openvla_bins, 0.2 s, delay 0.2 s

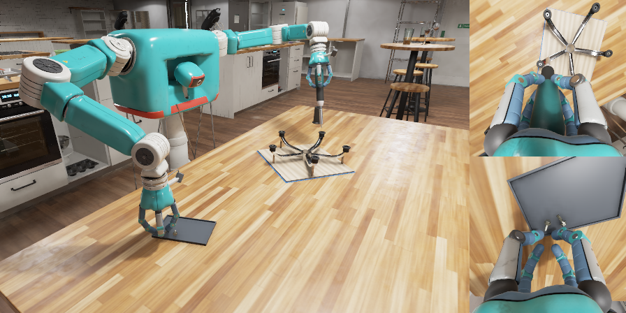R -189 182 763, 0 91 40, 27 39 -88, 21, tips 0 -17 123, 17 0 123, 0 17 123, -17 0 123. L 349 -292 1219, 9 99 10, -33 13 -94, 24, tips 0 16 123, 15 0 122, 0 -22 122, -22 0 122. Base. Camera 512, 0 -91 -41

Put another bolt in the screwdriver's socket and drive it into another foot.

128 128 128 128 128 128 44 128 128 128 128 128 128 128 128 128 128 128 128 130 128 129 133 124 126 19 128 128 128 128 128 128 128 128 128 128 128 128 128 128 128
